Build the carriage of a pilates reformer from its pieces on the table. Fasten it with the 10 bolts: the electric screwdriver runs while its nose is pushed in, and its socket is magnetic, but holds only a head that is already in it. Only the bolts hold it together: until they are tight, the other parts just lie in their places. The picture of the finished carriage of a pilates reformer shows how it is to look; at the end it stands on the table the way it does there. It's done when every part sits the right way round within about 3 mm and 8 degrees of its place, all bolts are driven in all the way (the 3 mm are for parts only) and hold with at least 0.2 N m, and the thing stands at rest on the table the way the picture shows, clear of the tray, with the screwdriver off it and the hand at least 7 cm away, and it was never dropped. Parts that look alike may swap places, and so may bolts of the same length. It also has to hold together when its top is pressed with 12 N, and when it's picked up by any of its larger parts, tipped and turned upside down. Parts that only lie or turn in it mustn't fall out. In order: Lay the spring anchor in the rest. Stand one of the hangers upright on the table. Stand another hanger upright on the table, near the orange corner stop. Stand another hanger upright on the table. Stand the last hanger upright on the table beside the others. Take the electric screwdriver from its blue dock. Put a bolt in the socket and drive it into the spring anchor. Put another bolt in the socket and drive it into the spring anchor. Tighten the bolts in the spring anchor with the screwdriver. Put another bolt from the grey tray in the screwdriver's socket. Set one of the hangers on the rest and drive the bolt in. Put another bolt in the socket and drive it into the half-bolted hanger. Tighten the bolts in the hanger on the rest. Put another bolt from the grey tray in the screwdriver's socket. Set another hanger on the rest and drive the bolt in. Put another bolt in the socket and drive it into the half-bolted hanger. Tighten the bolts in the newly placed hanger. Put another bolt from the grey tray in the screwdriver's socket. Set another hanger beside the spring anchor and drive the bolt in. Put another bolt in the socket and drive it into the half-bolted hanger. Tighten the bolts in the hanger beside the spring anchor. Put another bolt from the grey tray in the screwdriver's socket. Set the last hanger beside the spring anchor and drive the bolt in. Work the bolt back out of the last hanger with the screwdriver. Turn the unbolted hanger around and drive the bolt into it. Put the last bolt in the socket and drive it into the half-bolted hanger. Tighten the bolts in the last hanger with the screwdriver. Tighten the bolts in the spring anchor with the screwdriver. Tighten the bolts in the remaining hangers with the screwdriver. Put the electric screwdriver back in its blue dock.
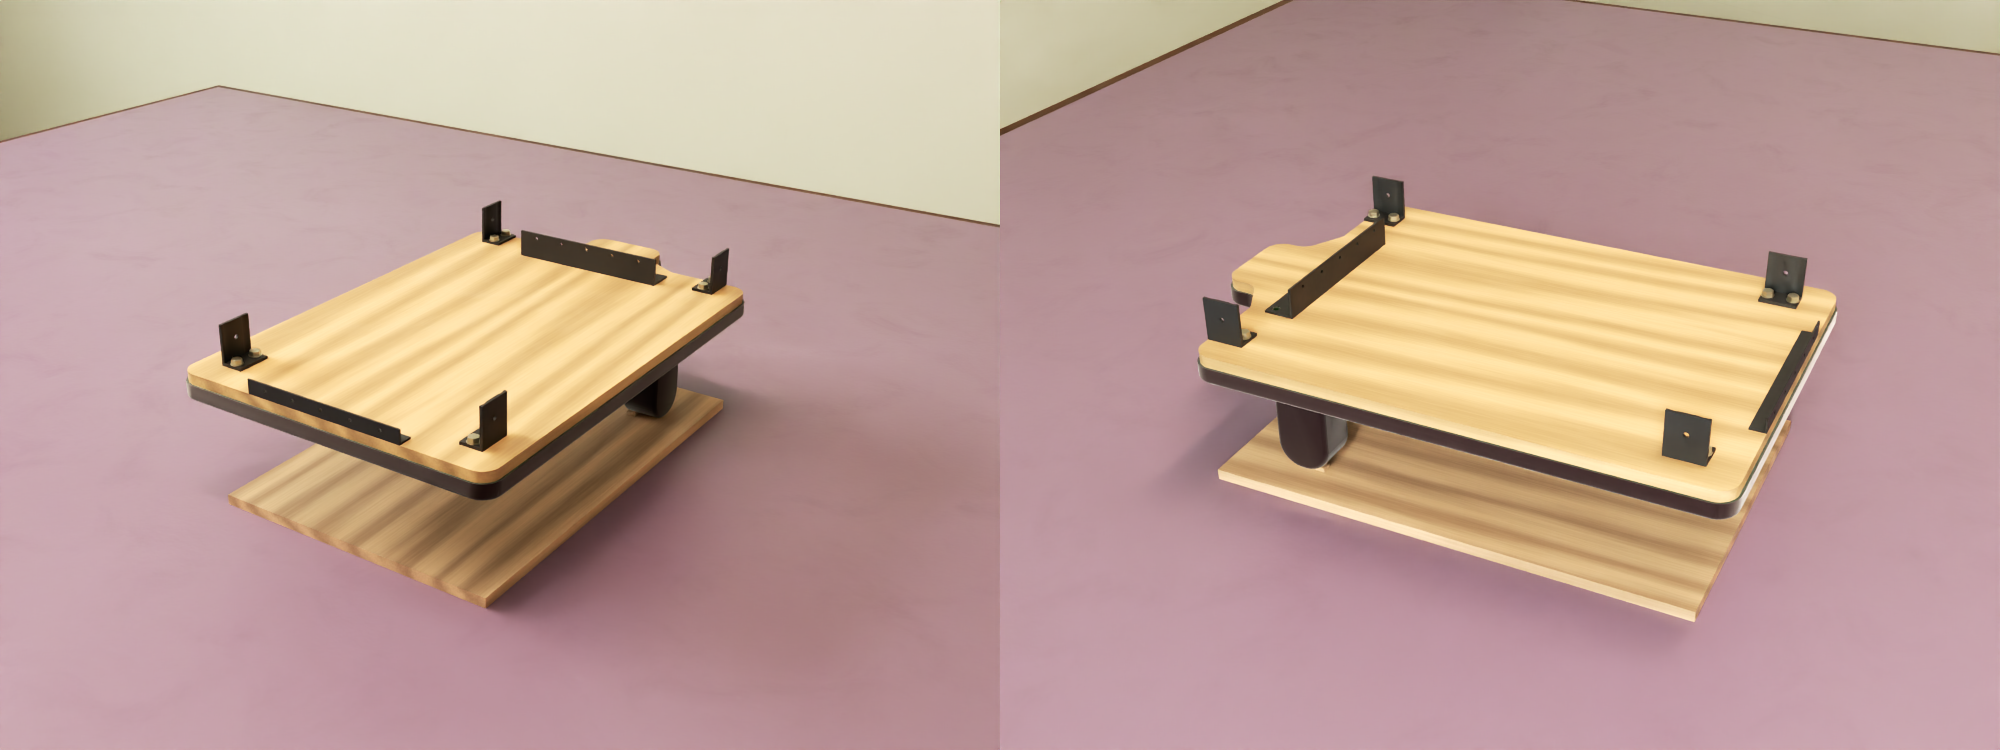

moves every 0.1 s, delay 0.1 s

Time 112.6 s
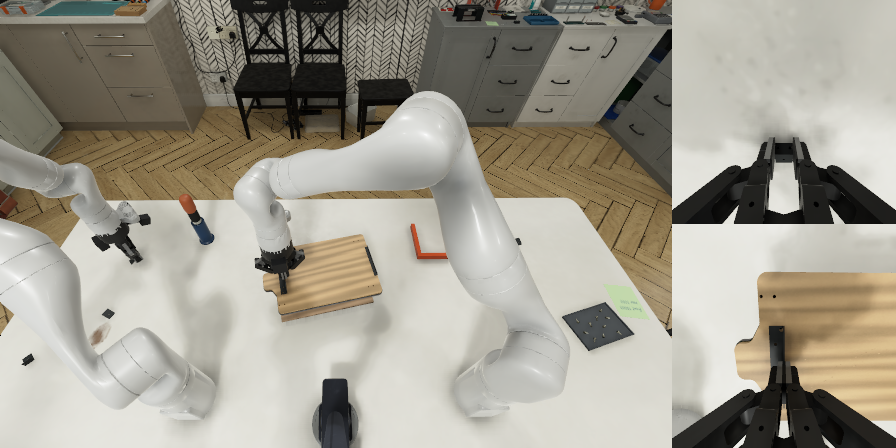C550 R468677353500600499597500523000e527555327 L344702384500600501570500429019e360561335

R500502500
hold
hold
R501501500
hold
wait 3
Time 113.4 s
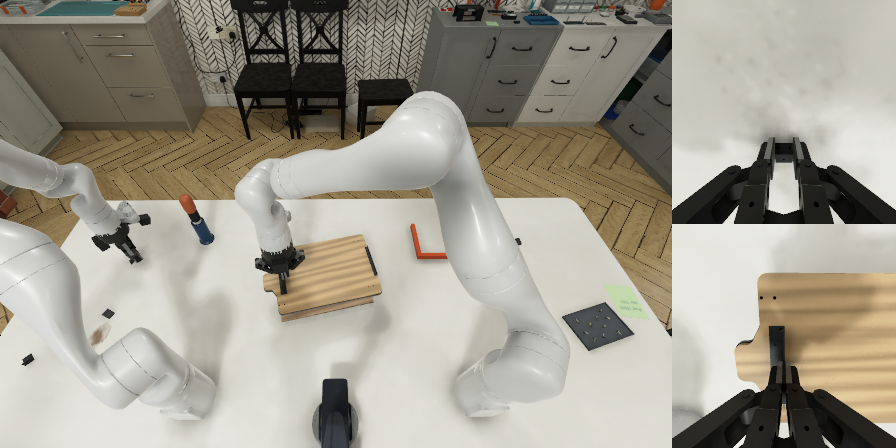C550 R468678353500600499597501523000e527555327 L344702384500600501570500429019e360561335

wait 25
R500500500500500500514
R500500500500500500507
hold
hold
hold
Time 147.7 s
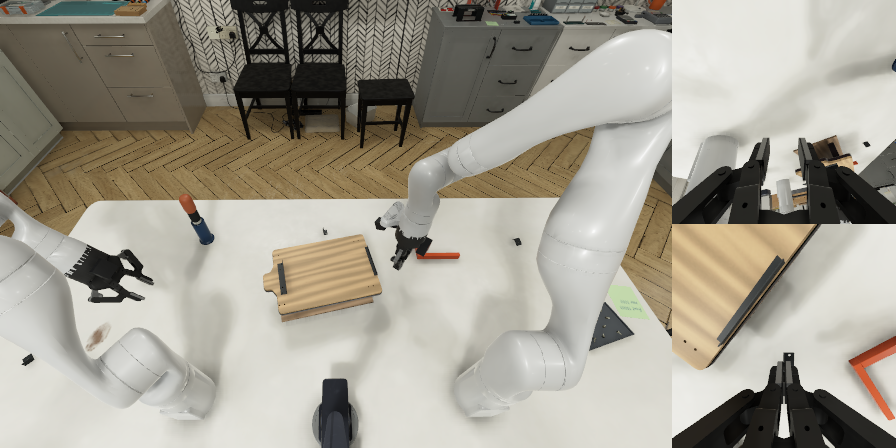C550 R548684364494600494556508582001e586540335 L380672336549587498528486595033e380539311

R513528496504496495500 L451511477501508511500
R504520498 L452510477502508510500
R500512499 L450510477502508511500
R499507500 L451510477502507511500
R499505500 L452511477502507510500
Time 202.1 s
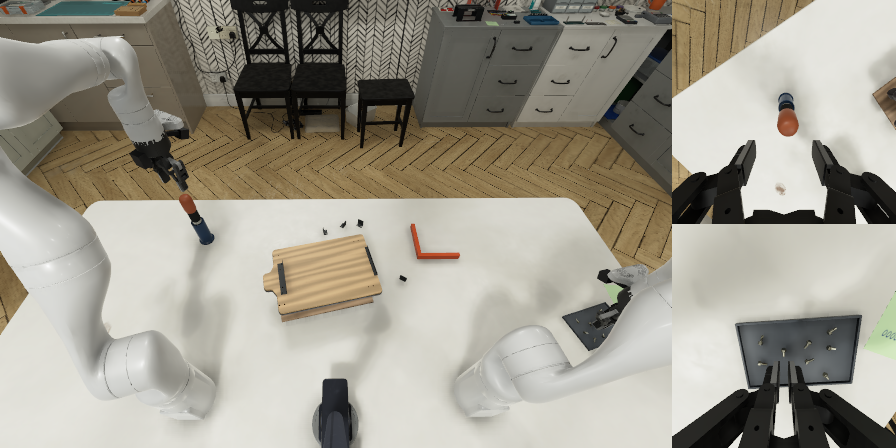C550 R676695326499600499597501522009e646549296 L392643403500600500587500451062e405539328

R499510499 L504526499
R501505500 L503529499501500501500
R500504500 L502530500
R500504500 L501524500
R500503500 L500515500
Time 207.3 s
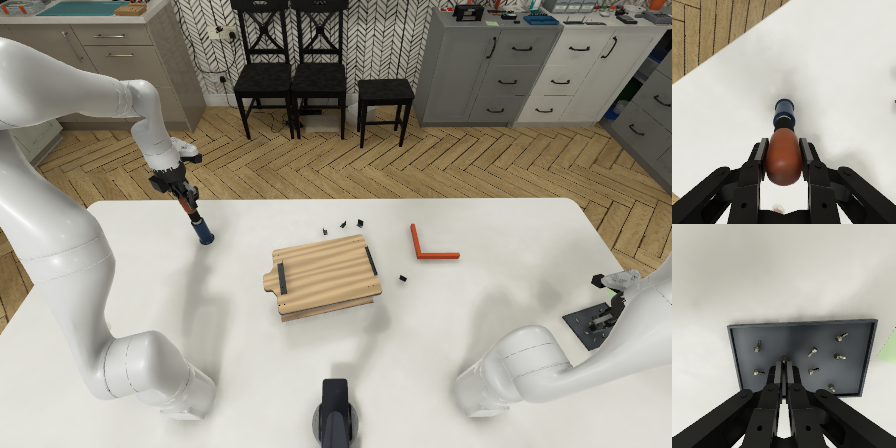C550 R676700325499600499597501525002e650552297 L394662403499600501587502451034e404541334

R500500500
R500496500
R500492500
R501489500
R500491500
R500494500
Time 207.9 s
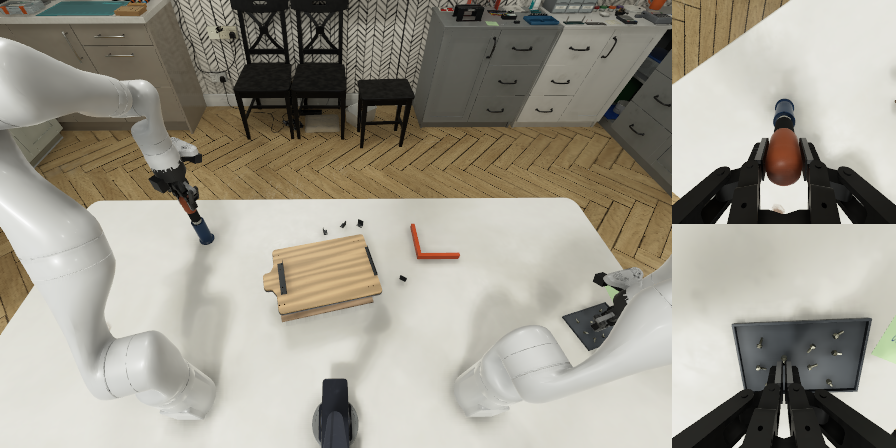C550 R676697325499600499597501525002e648551296 L394662403499600501587502451034e404541334

hold
hold
hold
hold
hold
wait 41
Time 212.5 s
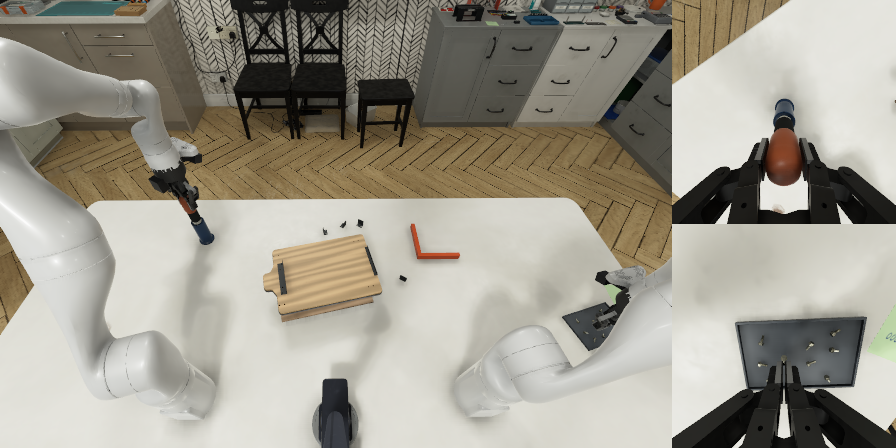C550 R676696325499600499597501525002e647550296 L394662403499600501587502451034e404541334

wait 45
R500497500 L500496500
R500488500 L499486500
R495481501501498502500 L499473500
R480481504503494506500 L499463501
R463485508505490510500 L500461500
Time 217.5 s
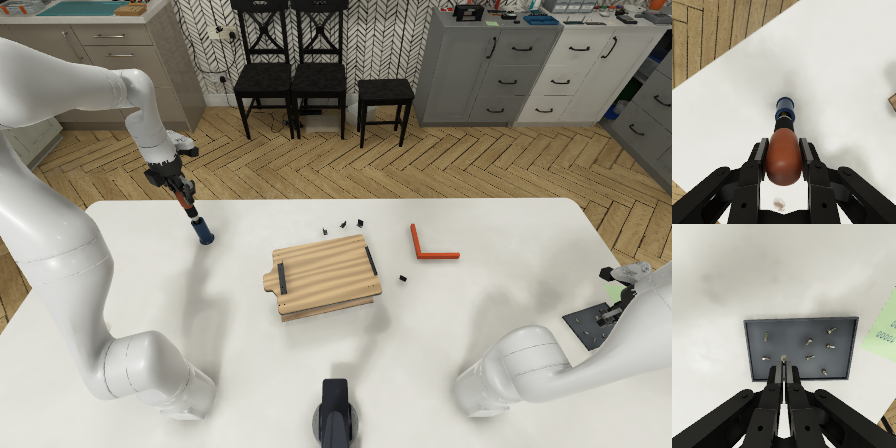C550 R674690326497600500596502527002e644548293 L393654403499600501587502451034e405540332

R453489511507487513500 L500460500
R449492512508485515500e508506473 L500461500
R446493512509484516500 L501460500
R446492512509484517500 L508461497
R446491512508484517500 L524468492
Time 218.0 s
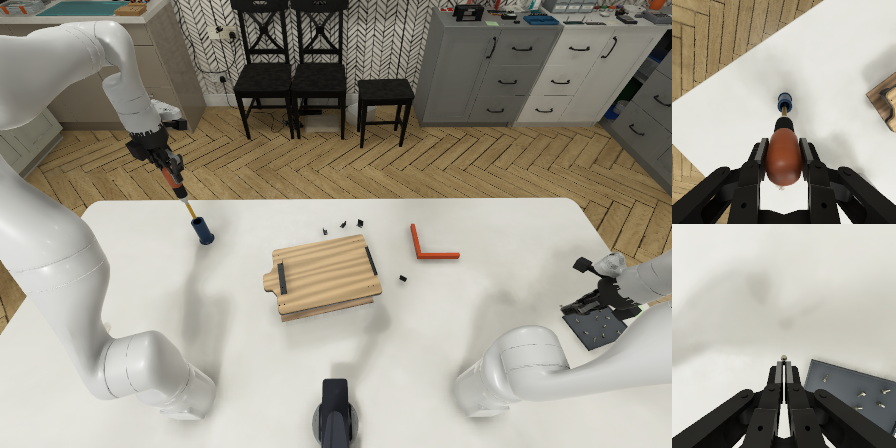C550 R649685332473596509583519552002e644548281 L394633402499600501588502452034e406537325

R445491512508484517500 L539478488
R445491512508484516500 L548489484
R446491512509485516500 L551494482
R446491512509485517500 L553495481
R447491511508484517500 L553494481
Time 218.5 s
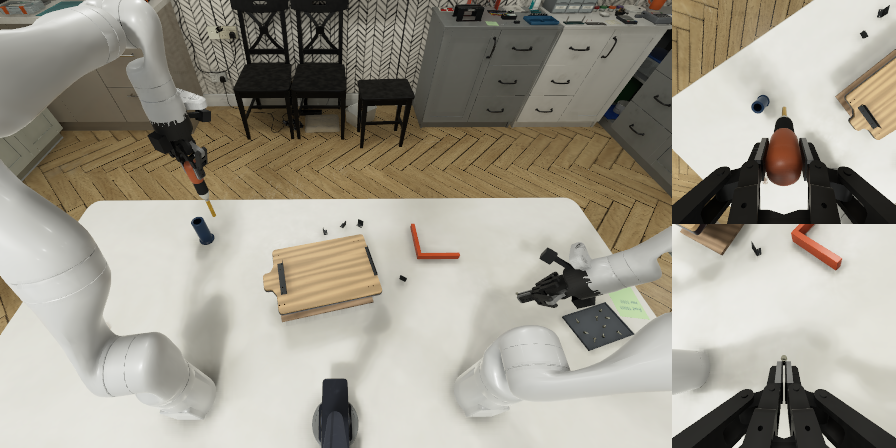C550 R621680338444582511557529576002e653555277 L416625395499600502587502452034e413533316

R447492511508484516500 L553493481
R447493511508484516500 L553492482
R447493511508484516500 L553492481
R447492512508485516500 L553493481499501499500
R447491512508485516500 L553494481
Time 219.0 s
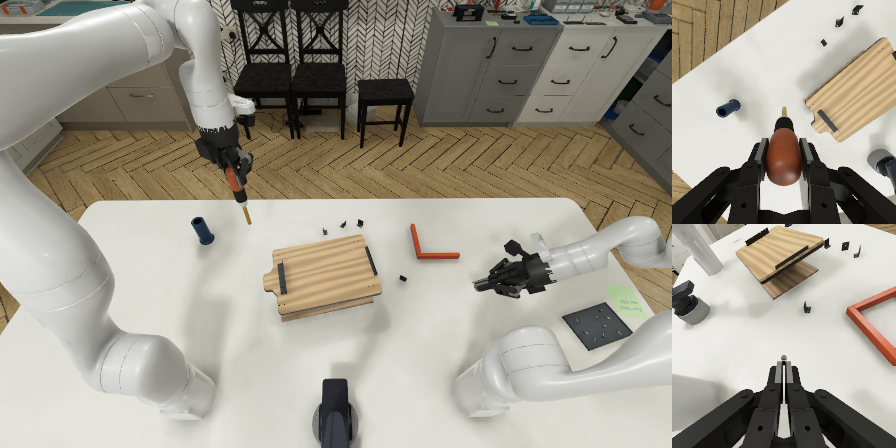C550 R593676344421562501523528593002e669572285 L445622384499600501587502451034e419531310

R447490512508485516500 L552494482
R447490512508485515500 L551494482
R447490511509485515500 L551494482
R447489511509485516500 L551494481
R448490511508485516500 L552493481
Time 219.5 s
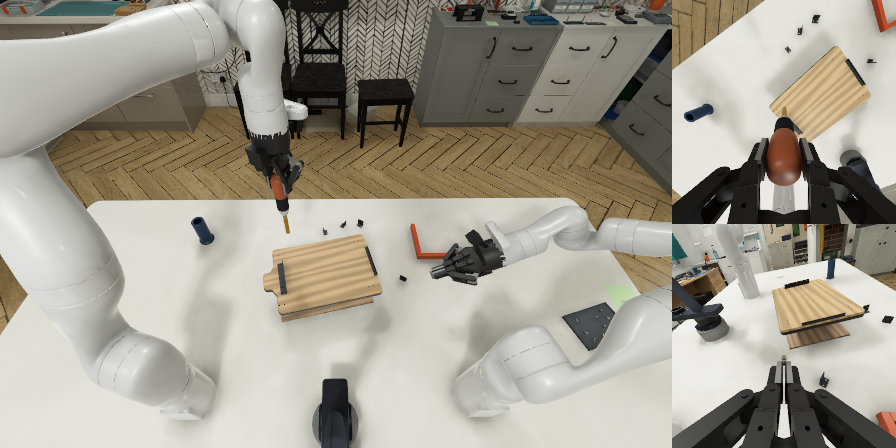C550 R564671351409539484489515598002e679596309 L472619374499600500587501451034e425532311

R450491510507486514500 L551493483
R457491507506488512500 L550494483
R472489505505492508500 L551494483
R486490504503496505500 L552494482
L552495482
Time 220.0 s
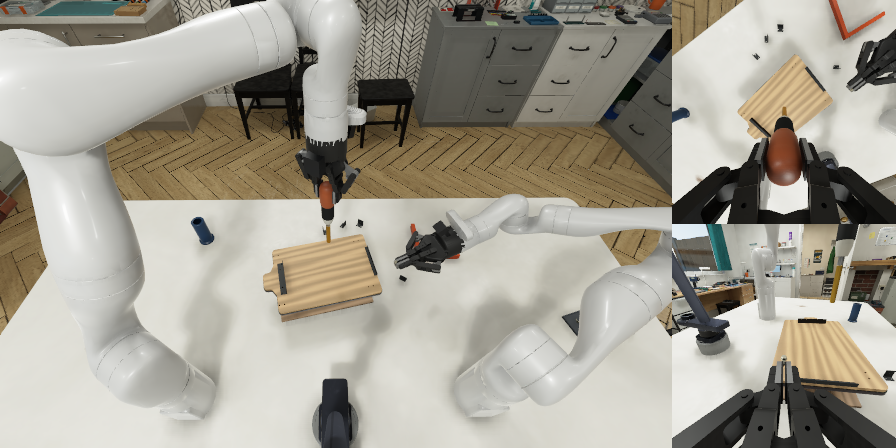C550 R543666355408523467466501594002e675618337 L497616366499600500587501451034e436535316

L552495482
R501500500 L553494482
L553494482499500499500
L550496483
L541501486
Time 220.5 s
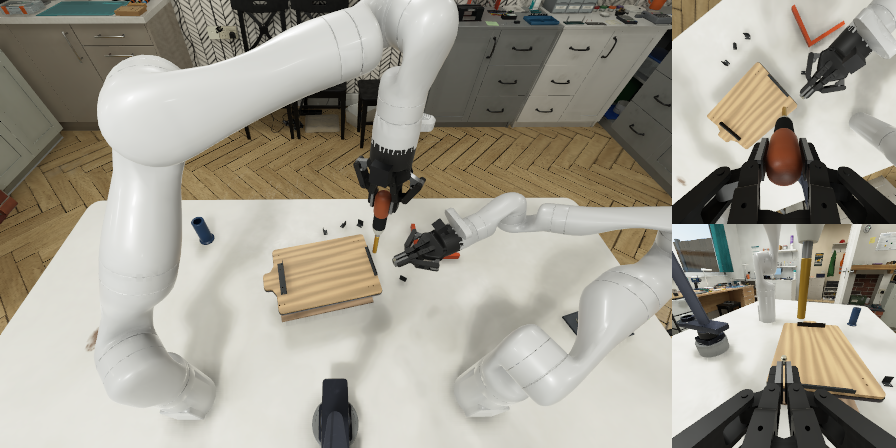C550 R542664355408521467466499594002e674619338 L528613355499600500587500451034e455542322

L524510492
L508514499
L501509501
hold
hold
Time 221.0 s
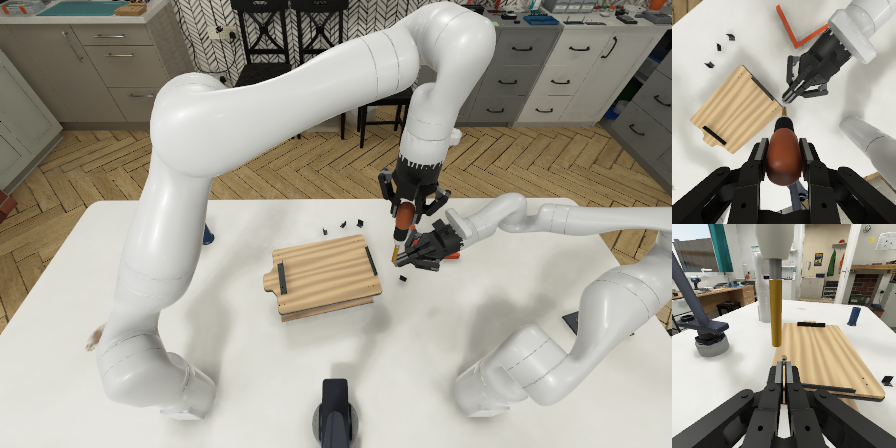C550 R542664355408521467466499594002e674619338 L537617352500600499587500451034e465547323

hold
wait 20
L501500503
L503502506
L503505507
L503506506500499501500
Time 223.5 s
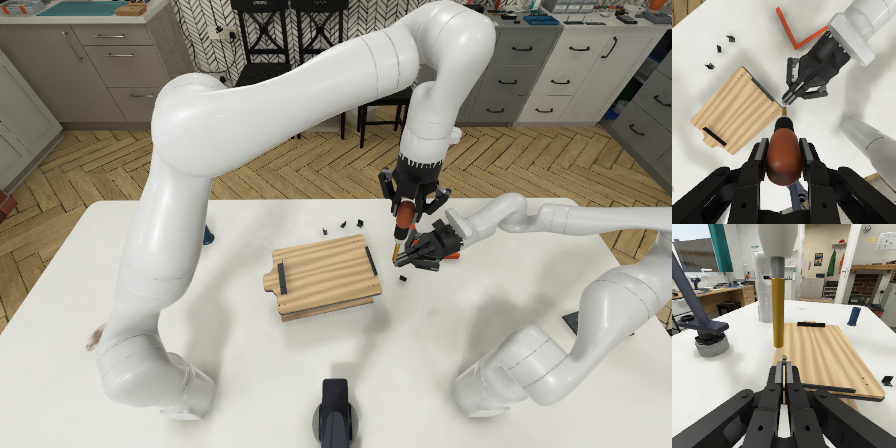C550 R542664355408521467466499594002e674619338 L537617353500600500587500451034e465547324

L502503504501492500500
L501501500500483500500
L500500499500478500500
L500500500500477500500
R500499500 L500500500500477500500
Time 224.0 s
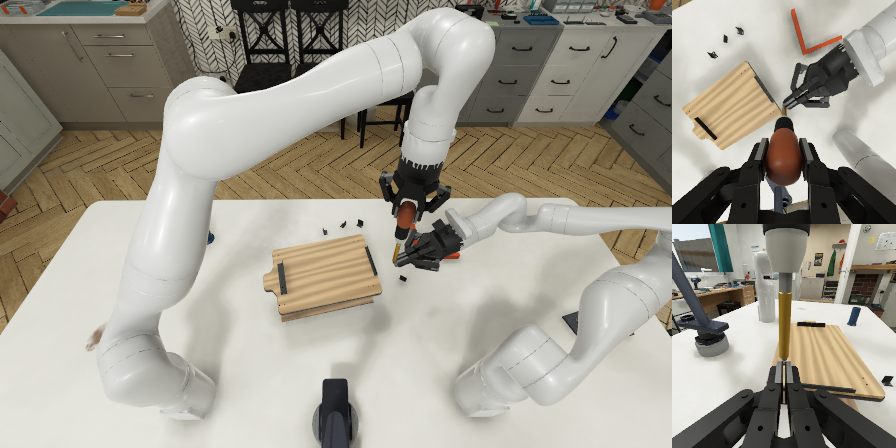C550 R542665355408521467466499594002e674619338 L538619355499600499595500470034e467548324

L500500500500477500500
L500500500500477500500
L499501500500477500500
L499501500500477500500
L498501500500477500500
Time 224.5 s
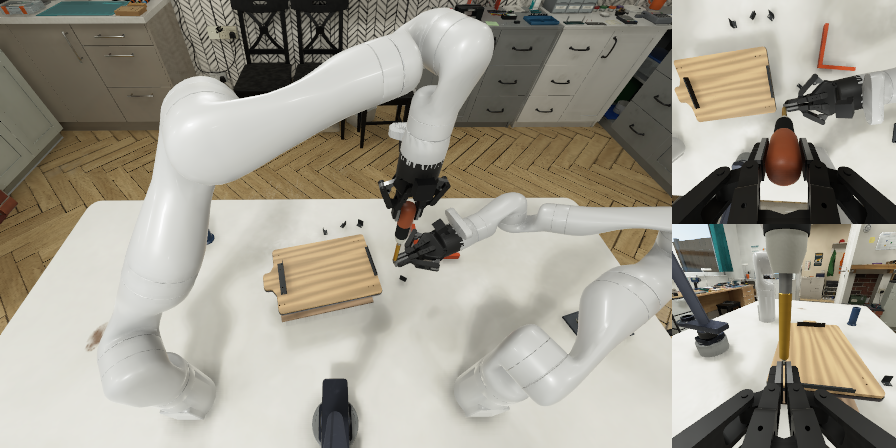C550 R542664355408521467466499594002e674618338 L537619354500600499599500513034e467548322

L499501499500477501500
L499500499501477501500
L500500499500477501500
L499499500500477500500
L499499500500476500500
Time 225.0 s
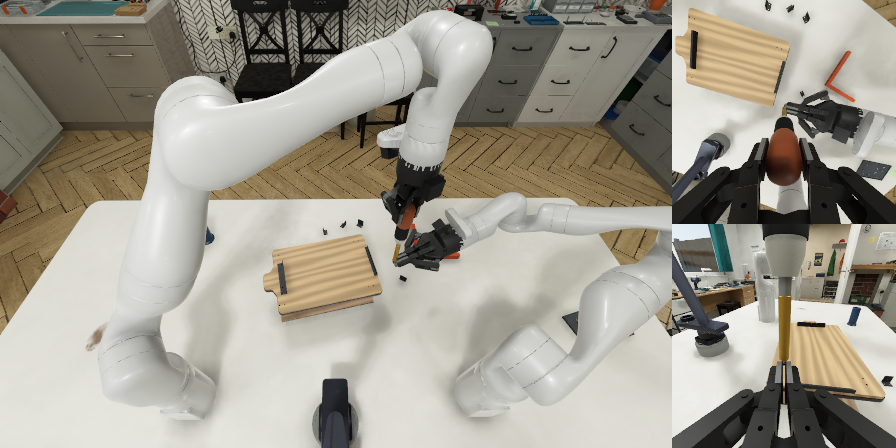C550 R542664355408521467466499594002e674618338 L537620354500600499584501554034e468547319

L499499499500477500500
L500499499501477501500
L500499499500478501500
L500500500500489501500
L499500500500502501500
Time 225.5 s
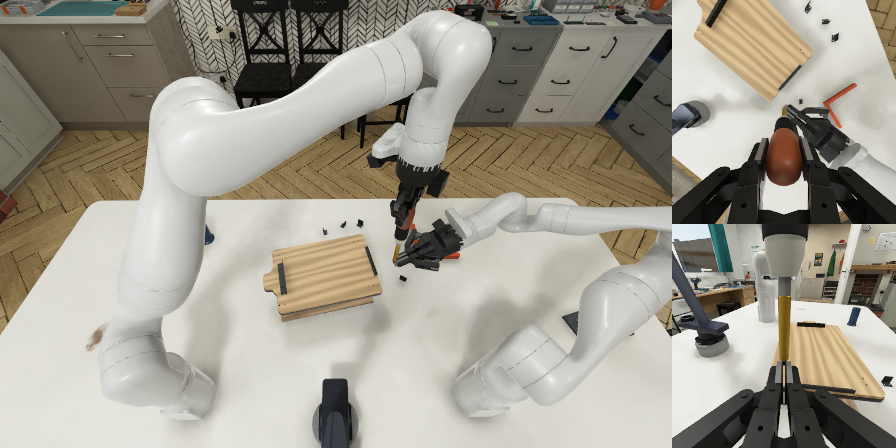C550 R542664355408521467466499594002e674618338 L537620353500600499554500584034e468546316

L499500500500506500500
hold
hold
hold
hold
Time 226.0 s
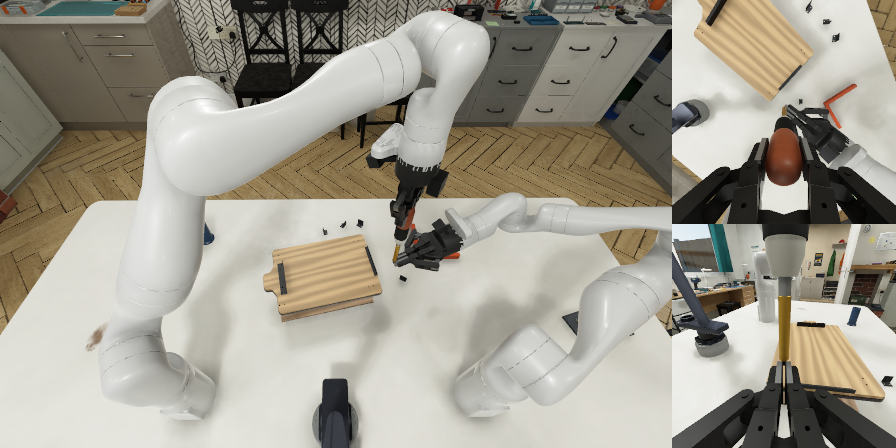C550 R542664355408521467466499594002e674618338 L537620353501600499556500583034e468546317

L500499500500500501500
hold
hold
hold
hold
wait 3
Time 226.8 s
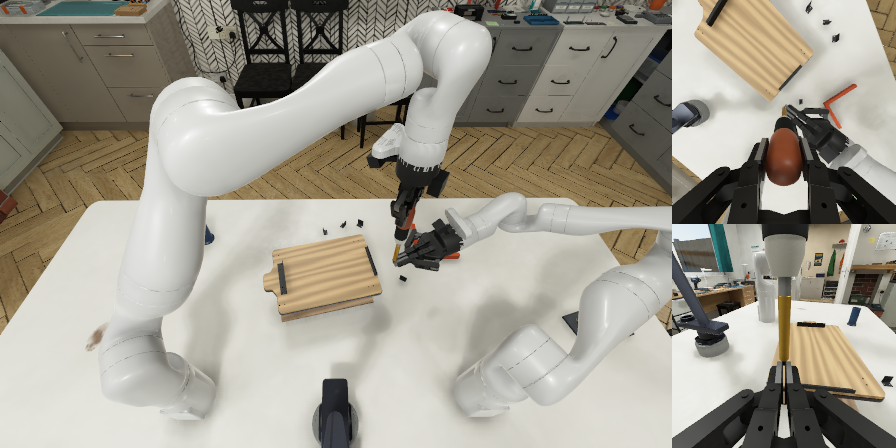C550 R542664355408521467466499594002e674618338 L537620353500600499556500583034e468546317

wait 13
R500501500500500500507
hold
hold
hold
R501499500
R507499503 L499493500
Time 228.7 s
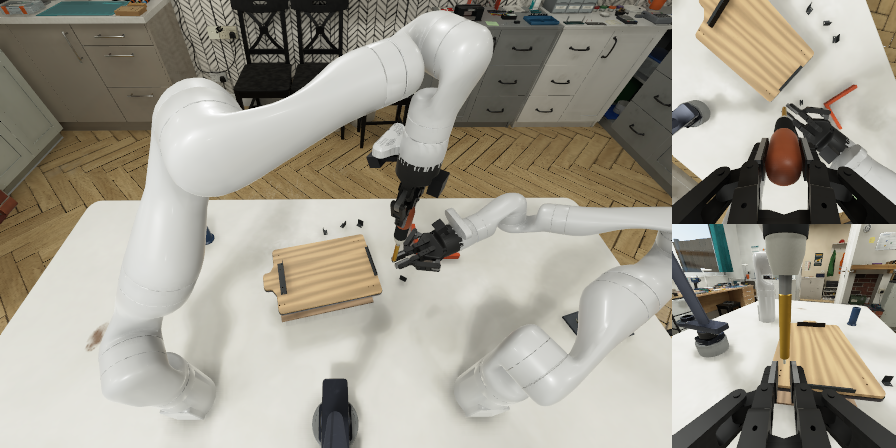C550 R542665355408521467466499594013e674619338 L537620353500600499556501583034e469546317

R516499506500500499500 L495488500
R528502504501501496500 L481491502
R538505499501502493500 L465499504
R546507494501503489500 L453506505
R550508490502502487500 L449506503
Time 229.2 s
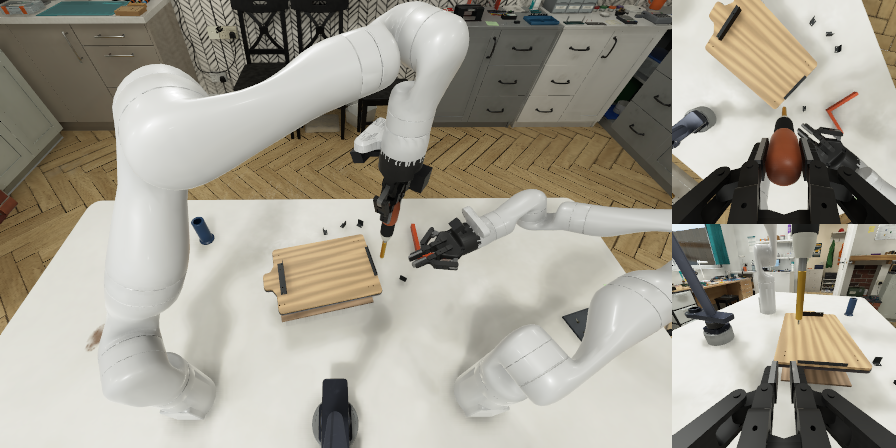C550 R556666356409528469468501595013e677613330 L527618354500600499556501583034e462542315

R552508489502502486500 L448507503
R553510491502503485500 L447507504
R554511492502503485500 L447507504
R554511493503502485496 L448507503
R554510492502502485500 L448506503
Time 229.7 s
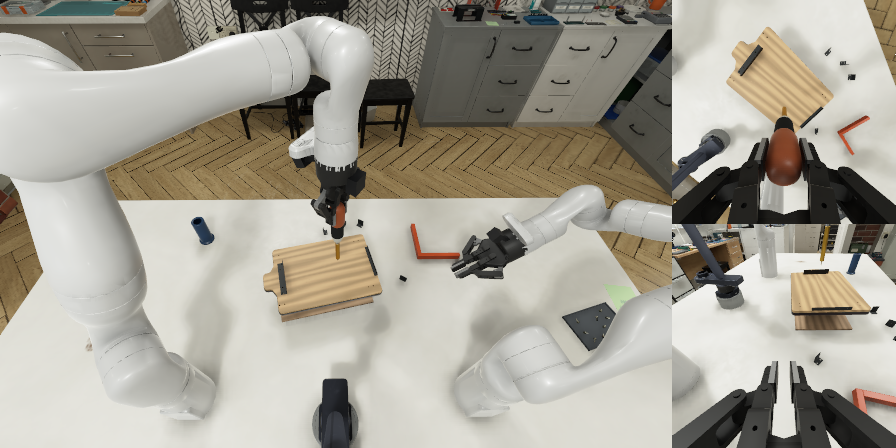C550 R584670351418552476475504597013e678593308 L499622356500600499556500583034e441533307

R554510491502503485500 L448506503
R555511492502503485500 L449506503
R555510492502502484500 L450507503
R555509492502502484500 L452509503
R555510493502503485500 L456511504
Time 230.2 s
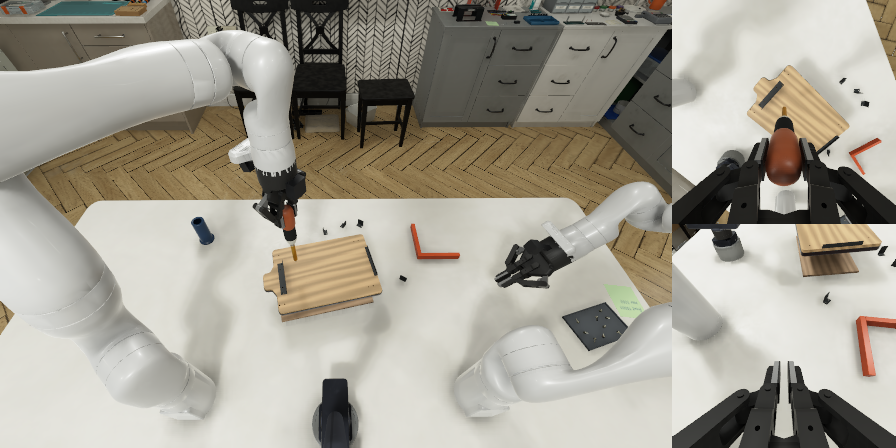C550 R613675346434573483481506598008e674579293 L472627358500600499556500583034e427529298

R555511493502503485500 L471514503
R554511492502503485500 L488515502
R554511491503503484500 L498511500
R553510490503503484500
R553508490502503485500
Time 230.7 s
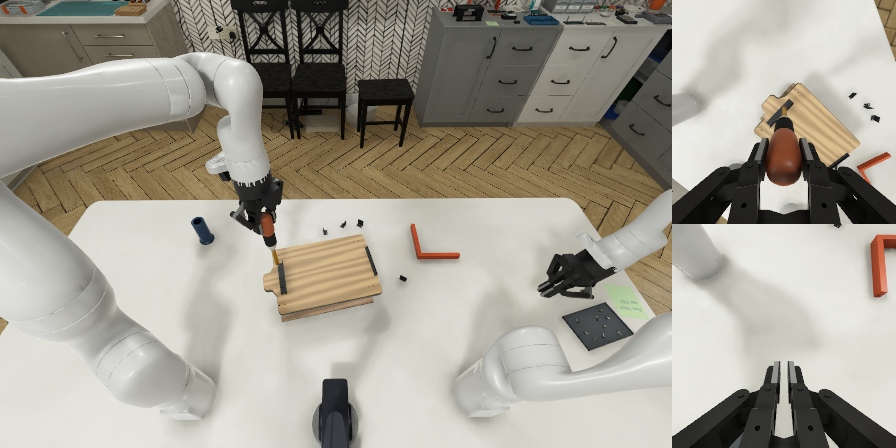C550 R639680342453587489488506599008e668571283 L461633359500600499556501583034e424529295

R554508490502503485500
R555508490502503485500
R555507490502503485500
R554508491503503485500
R554509491503503484500e496497490
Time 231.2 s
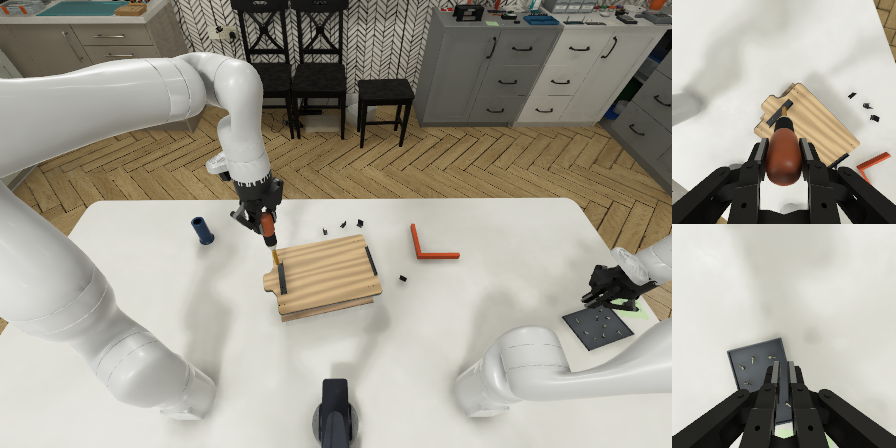C550 R670685336479598495496504600008e664566277 L461633359500600499556501583034e424529295

R551511491502503485500
R546512493502503487500
R530516495502502491500
R513518498
R501514500
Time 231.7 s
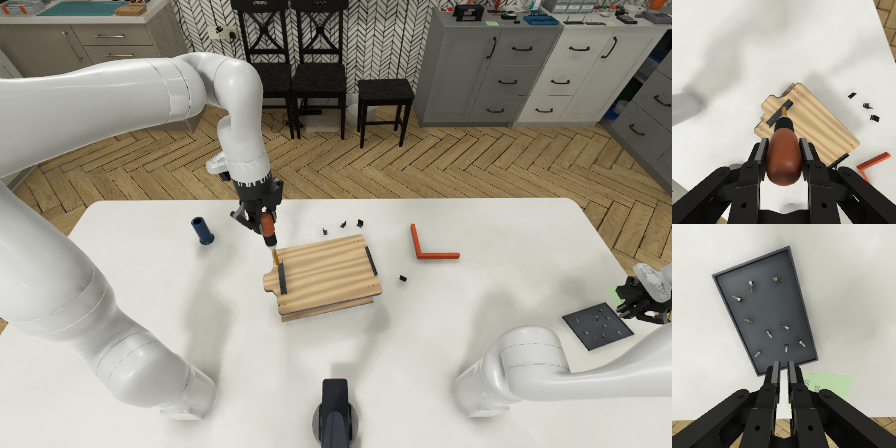C550 R692692332500600499501501600008e664567274 L461633359500600499556501583034e424529295

R499505501
hold
hold
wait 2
R500500500
hold
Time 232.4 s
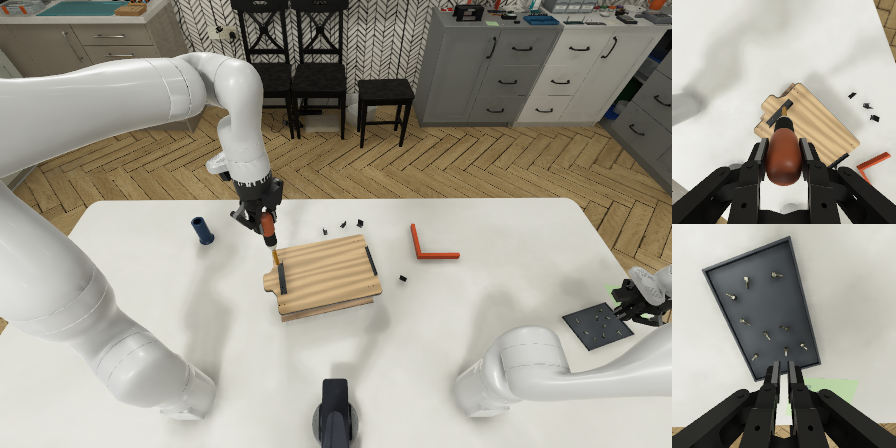C550 R692694332500600499501501600008e665568275 L461633359500600499556501583034e424529295

hold
hold
hold
hold
hold
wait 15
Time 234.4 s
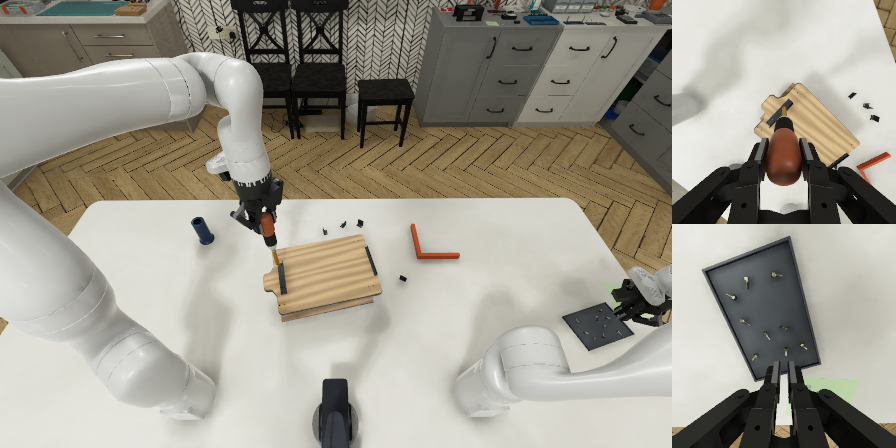C550 R692694332500600499501501600008e665568275 L461633359500600499556501583034e424529295

hold
hold
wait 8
R500501500 L500500500
R500507501500498500500 L500504501
R500512502500497500500 L501509501
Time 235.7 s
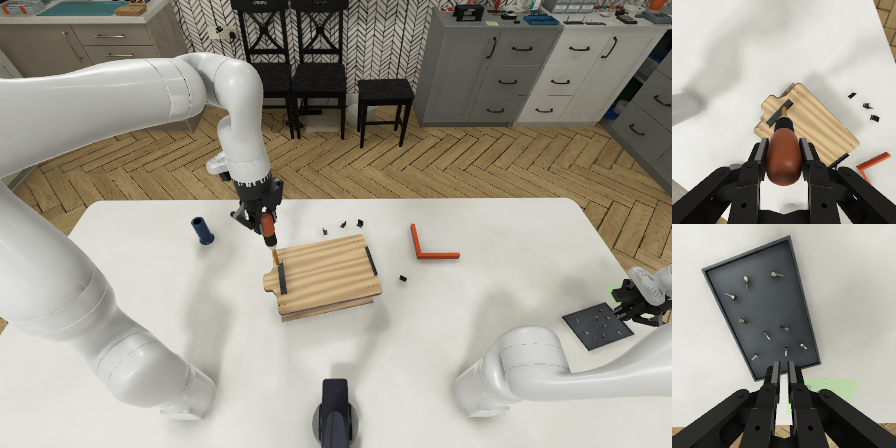C550 R692695332501600499501500600008e665568275 L461634359500600499556501583034e424529295

R500511502 L501510501
R500506501 L501508500
R500504500 L501506500
R500504500 L501505500
R500504500 L500503500
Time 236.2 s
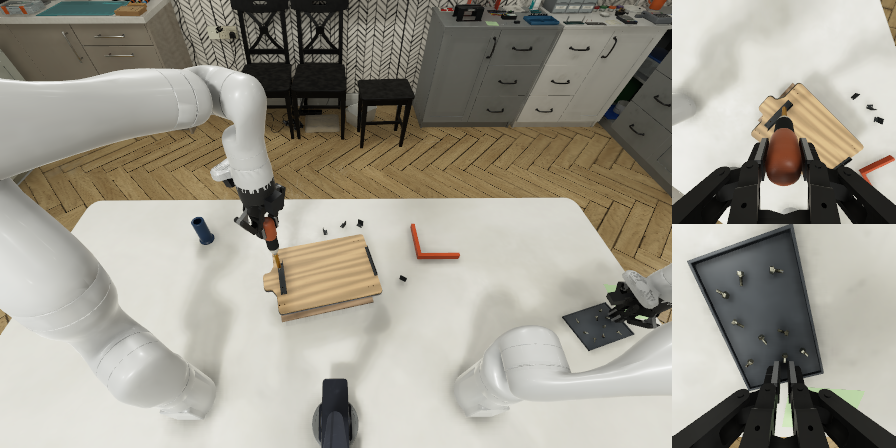C550 R692699333500600499498501600008e667571276 L462638359500600499556501583034e425529297

R500503501 L499502500
L500500500
hold
L501499500
L501499500
L501499501
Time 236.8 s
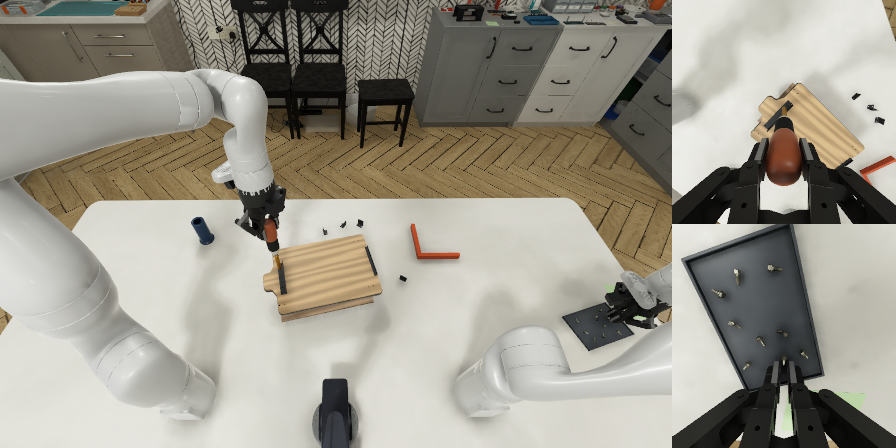C550 R692700333501600499498501600008e668571277 L462639359500600499556501583034e425529297

hold
L499499501
L498499500
hold
L499500499
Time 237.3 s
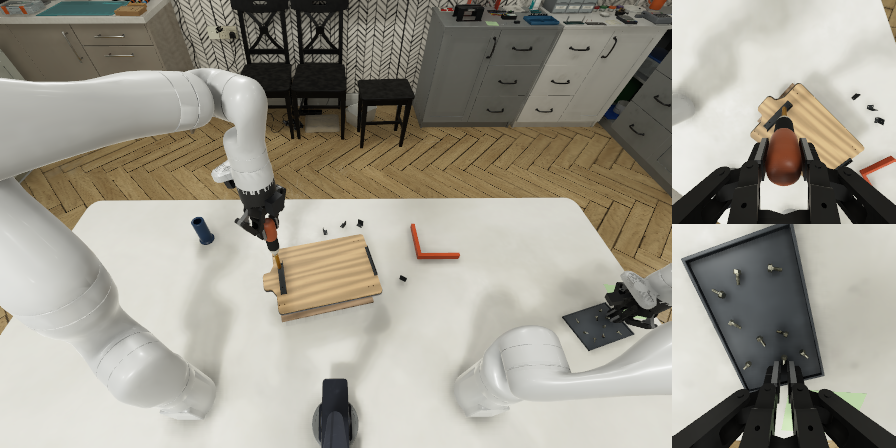C550 R692700333501600500498501600008e668571277 L462639360500600499556501583034e425529298

L500500499
L501500499
hold
L501500500
L500500501
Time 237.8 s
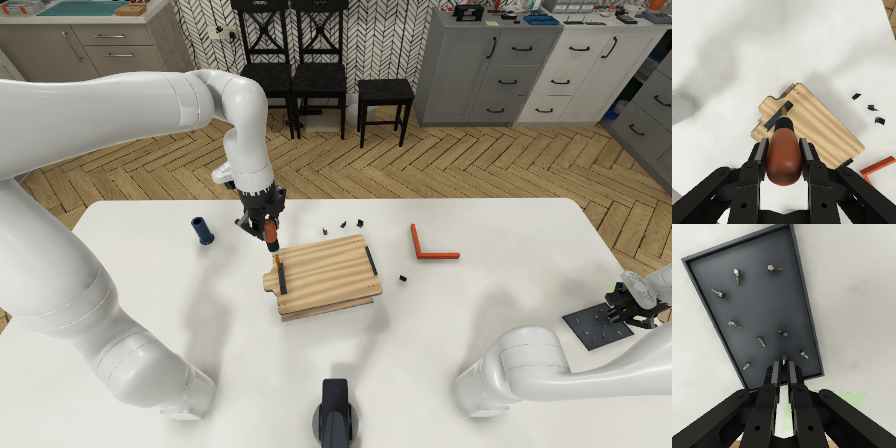C550 R692700333501600500498501600008e668571277 L462640359500600499556501583034e425529297

hold
hold
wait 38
R500500500500500500492
L499500500
hold
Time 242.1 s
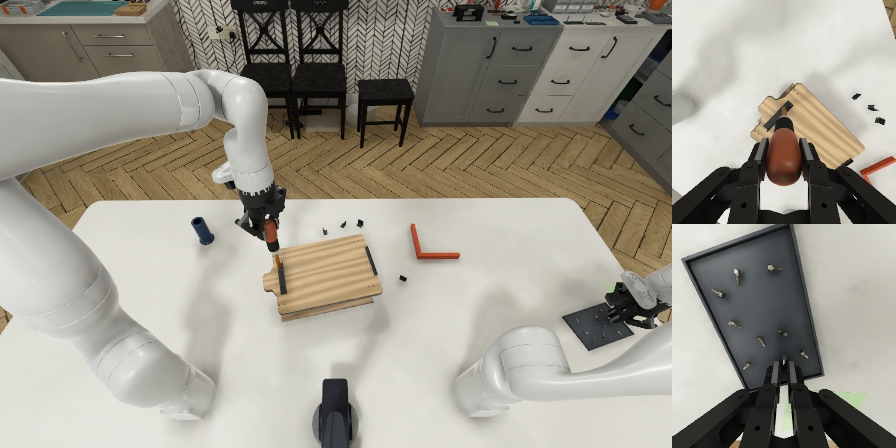C550 R692700333501600500498501600008e668571277 L462640359500600499556501583034e426529298

hold
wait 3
L499500500
L499500499
L500500499
R500498500 L501500499
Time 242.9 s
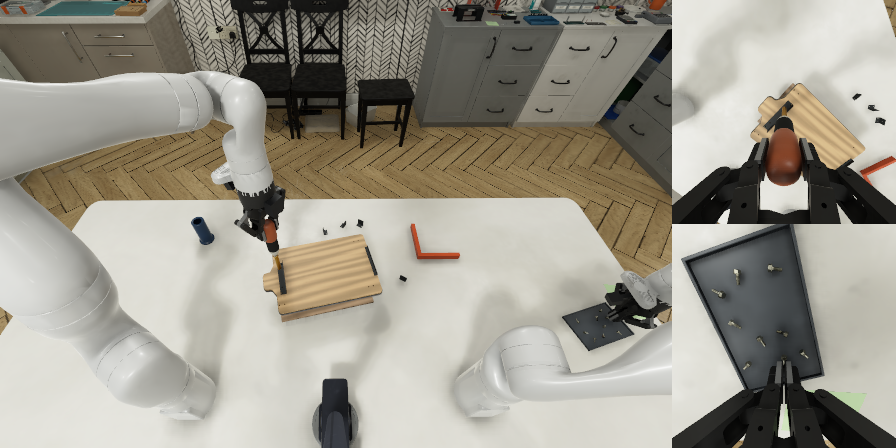C550 R692700333501600500498501600002e668571277 L461640359500600499556500583034e425529297

R500494500 L501500501
R500490500
R500489499 L499499502
R500492499 L498499501
L499499499
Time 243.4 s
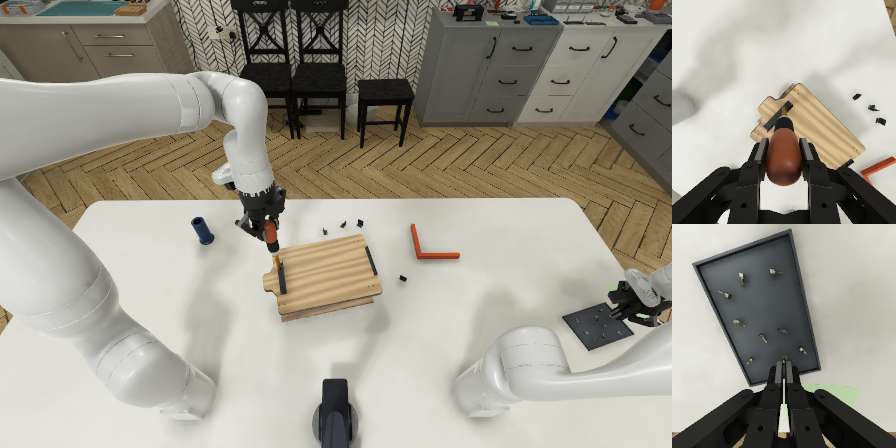C550 R692697333501600500498500600002e666569276 L462640359500600499556501583034e426529298

hold
L501499499
R500500500 L501499500
L501499501
L500499501
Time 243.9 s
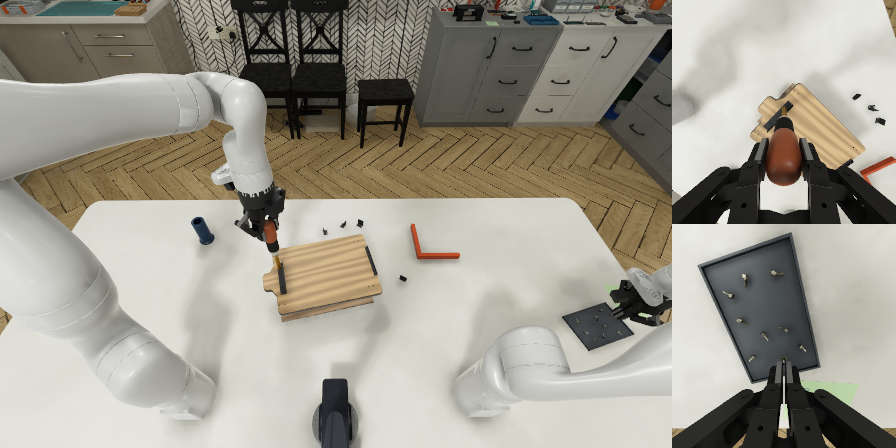C550 R692696333501600499498501600002e666569276 L462640359500600499556501583034e425529298

L499499501
L498500500
L500500500
hold
L501499500
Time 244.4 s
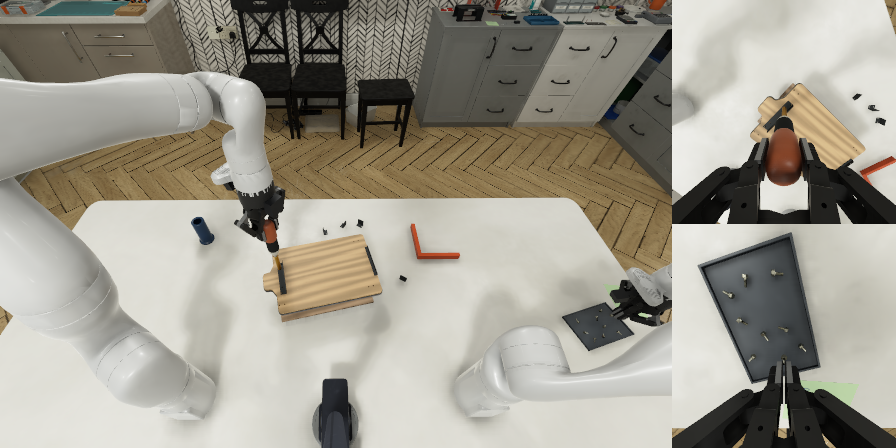C550 R692696333501600500498500600002e666569276 L461641359500600499556501583034e425529298

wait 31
L500500500
L500501500
L499502499
L500503499
L500504499
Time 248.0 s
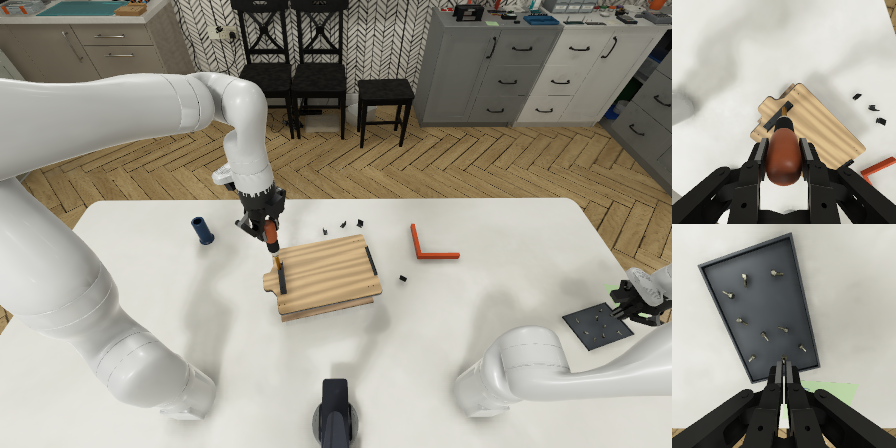C550 R692696333501600500498500600002e666569276 L462641359500600499556501583034e426529298

L500504500
L500504500
L500505500
hold
L500505499
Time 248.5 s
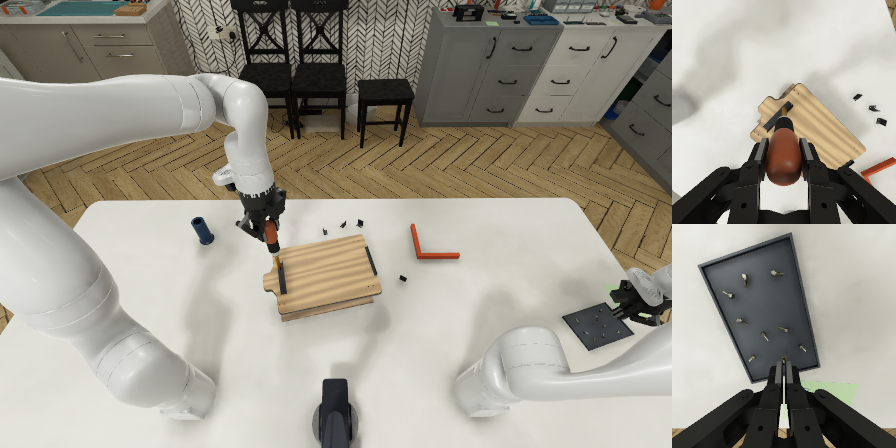C550 R692696333501600500498500600002e666569276 L462641359500600499556501583034e426529298

L499505499
L499506499
hold
L500506500
hold
